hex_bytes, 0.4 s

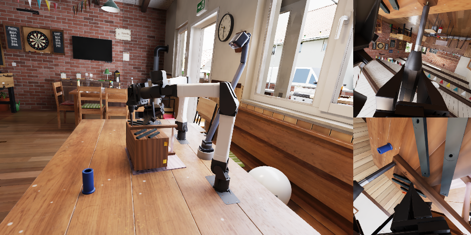R -151 278 942, -3 75 -66, 32 64 70, 0. L -220 174 918, -88 20 43, -43 1 -90, 34. Camera 483, 2 24 97, 100 -7 0

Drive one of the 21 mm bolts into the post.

7FD7FE802800800800FFF805801802800800800B04
